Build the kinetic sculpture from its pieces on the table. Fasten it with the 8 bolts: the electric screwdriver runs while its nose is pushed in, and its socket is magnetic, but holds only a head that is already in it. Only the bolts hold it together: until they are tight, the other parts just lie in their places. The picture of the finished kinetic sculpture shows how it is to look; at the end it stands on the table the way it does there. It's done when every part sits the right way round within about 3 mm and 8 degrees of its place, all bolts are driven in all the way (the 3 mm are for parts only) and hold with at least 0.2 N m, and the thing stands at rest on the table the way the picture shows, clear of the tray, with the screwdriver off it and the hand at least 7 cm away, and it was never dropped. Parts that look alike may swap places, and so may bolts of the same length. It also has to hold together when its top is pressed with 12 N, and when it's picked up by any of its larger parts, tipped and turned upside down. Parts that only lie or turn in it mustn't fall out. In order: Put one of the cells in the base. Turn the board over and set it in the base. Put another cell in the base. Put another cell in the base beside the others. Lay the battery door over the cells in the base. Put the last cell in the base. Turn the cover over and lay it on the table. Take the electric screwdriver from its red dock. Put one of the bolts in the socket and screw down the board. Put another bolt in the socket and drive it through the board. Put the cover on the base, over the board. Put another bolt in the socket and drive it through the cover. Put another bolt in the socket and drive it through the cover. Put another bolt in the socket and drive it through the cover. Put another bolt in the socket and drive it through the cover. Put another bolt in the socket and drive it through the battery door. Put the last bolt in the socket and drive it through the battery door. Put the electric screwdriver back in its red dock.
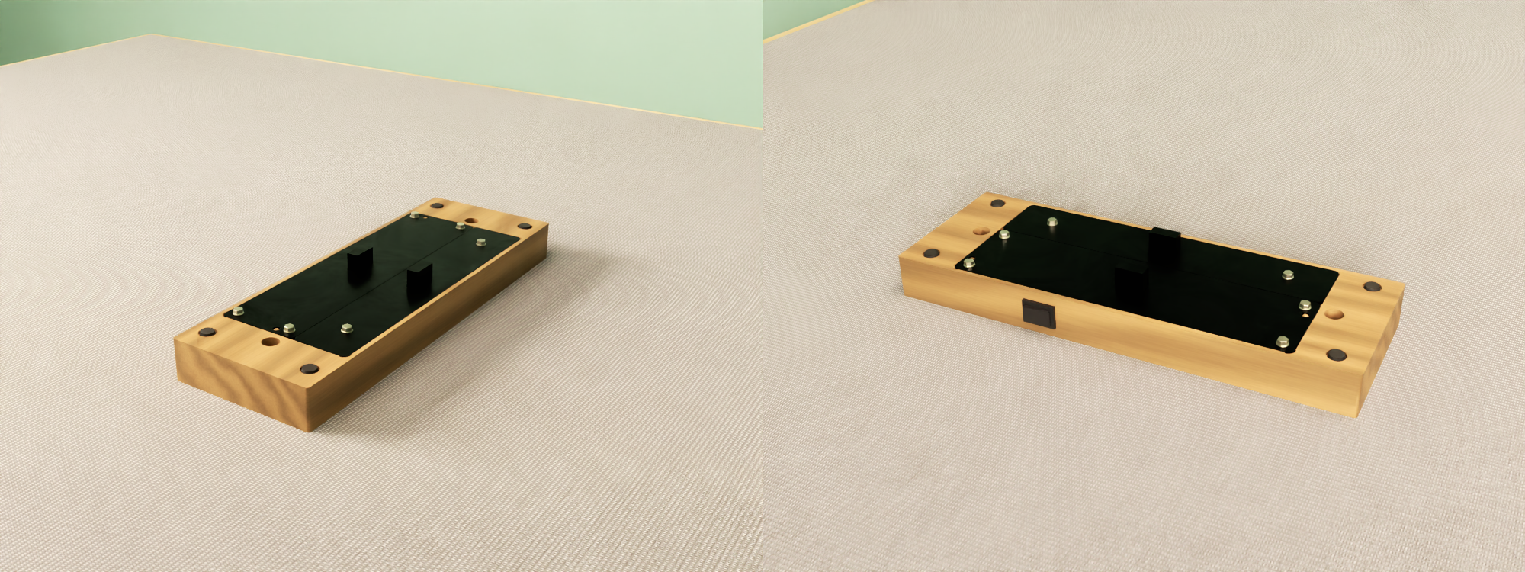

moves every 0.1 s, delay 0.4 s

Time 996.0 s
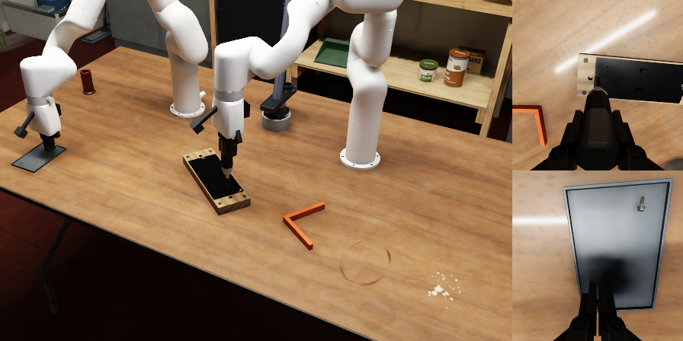C536 R335756635497600496414500550002e406634686 L480719574495600497449500586030e574624622

L500499500
hold
hold
hold
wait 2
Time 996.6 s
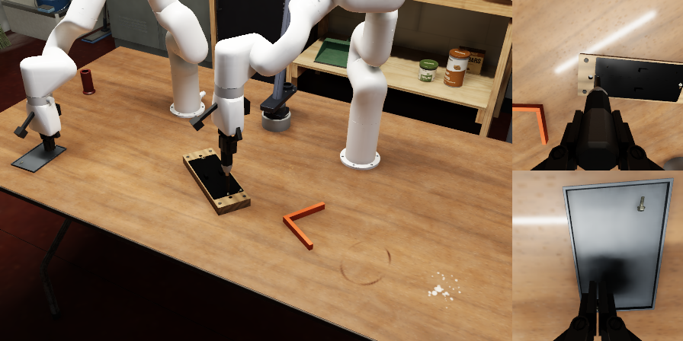C536 R335756635497600496414500550002e406634686 L480717574495600497449500586030e575624622

hold
hold
hold
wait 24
R500498500 L500497500
